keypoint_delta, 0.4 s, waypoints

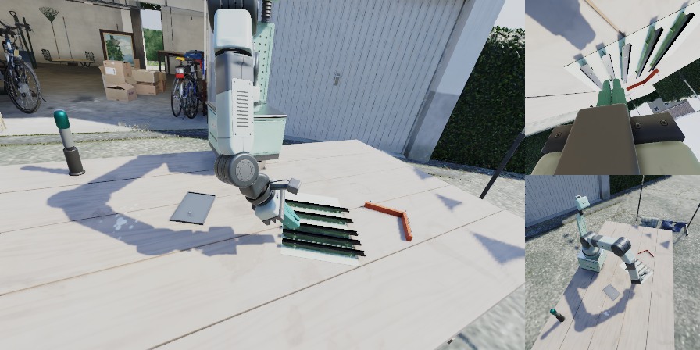R 121 385 485, 68 71 19, 7 -32 95, 5. Camera 451, 5 47 88, 99 -11 0

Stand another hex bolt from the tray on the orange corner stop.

R640522527541451510529453519
